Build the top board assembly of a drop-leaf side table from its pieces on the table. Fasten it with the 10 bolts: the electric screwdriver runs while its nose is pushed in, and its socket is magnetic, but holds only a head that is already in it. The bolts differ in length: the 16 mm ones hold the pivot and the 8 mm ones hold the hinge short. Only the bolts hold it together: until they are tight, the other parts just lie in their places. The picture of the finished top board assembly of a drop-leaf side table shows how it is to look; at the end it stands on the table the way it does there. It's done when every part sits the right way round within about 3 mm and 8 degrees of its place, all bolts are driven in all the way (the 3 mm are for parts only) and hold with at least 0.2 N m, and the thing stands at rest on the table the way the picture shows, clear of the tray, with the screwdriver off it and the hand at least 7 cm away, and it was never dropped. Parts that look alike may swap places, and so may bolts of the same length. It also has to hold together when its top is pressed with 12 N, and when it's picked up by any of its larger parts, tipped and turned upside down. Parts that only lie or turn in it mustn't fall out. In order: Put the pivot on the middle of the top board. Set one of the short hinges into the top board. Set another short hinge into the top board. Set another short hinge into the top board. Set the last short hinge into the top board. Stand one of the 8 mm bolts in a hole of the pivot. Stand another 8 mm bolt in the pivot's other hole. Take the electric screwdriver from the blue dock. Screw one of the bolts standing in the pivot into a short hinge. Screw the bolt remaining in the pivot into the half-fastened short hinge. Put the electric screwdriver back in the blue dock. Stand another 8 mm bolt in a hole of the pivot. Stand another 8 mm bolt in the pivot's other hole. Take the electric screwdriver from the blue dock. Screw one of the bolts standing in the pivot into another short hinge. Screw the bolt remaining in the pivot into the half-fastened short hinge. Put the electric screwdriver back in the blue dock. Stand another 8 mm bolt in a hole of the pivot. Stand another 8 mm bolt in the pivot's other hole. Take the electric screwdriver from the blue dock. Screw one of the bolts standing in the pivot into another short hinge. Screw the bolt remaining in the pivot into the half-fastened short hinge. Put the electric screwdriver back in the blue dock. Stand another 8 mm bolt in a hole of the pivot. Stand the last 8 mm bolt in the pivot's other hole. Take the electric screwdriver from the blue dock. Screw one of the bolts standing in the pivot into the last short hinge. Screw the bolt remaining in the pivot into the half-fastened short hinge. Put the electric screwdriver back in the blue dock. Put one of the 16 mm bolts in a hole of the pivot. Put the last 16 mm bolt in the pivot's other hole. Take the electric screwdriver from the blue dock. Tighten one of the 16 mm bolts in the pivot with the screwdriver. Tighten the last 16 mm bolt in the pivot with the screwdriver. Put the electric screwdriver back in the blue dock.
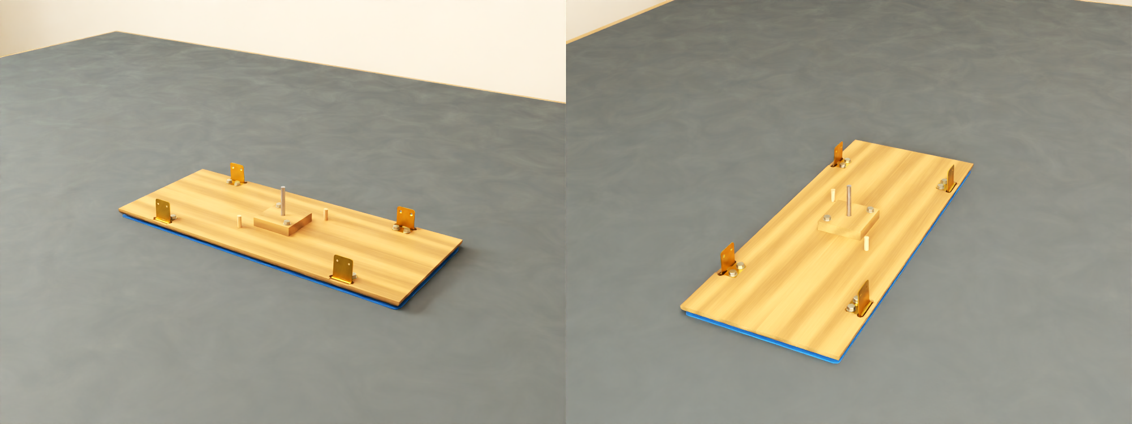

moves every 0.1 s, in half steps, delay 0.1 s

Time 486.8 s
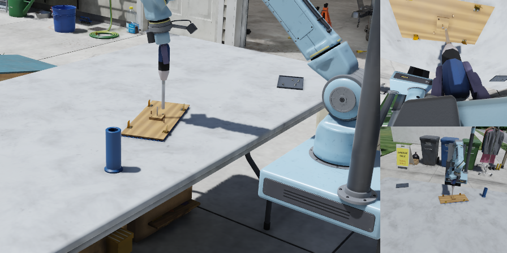C522 R486623683517598502491500600033e544544645

R500512500
R500510500
R501510499
R500510497
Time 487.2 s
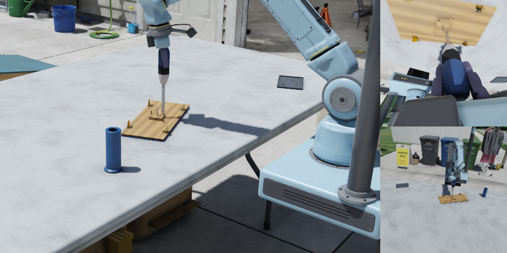C522 R486626683517598502491500600033e543545646

R499512499
R500498500
hold
hold
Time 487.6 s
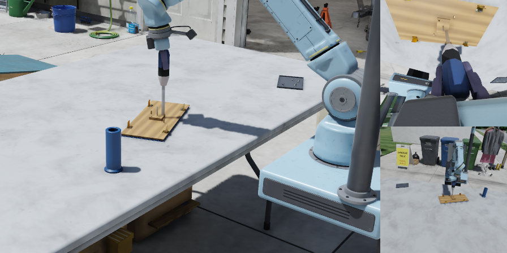C522 R486627683517598502491500600033e543545646

hold
hold
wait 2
R500500500
R500504500
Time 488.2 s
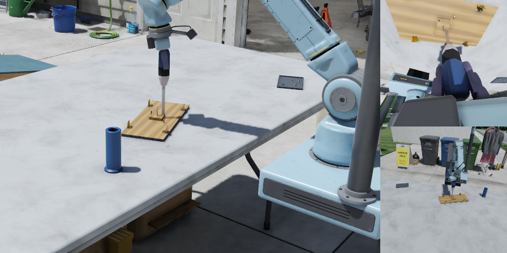C522 R486627683517598502491500600033e543545646

R500508500
R500510500
R500512500
hold
